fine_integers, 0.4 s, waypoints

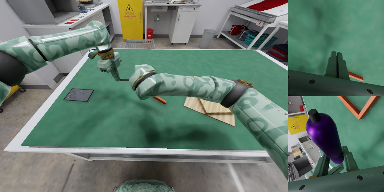R 570 18 160, 80 12 -59, -58 -9 -81, 31. L 629 147 116, -7 -15 -99, 91 -41 0, 2. Base. Head 0 50. Camera 214 0 455, 65 0 -76, 0 -100 0
57029,1850,15977,-17566,15097,-7681,3069,62861,14732,11609,25590,16461,-2101,159,0,0,0,6,8666

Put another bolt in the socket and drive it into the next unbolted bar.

57012,1987,16230,-17651,15075,-7679,45,62847,14707,11680,25575,16452,-2110,0,-10,-3,0,10,8666
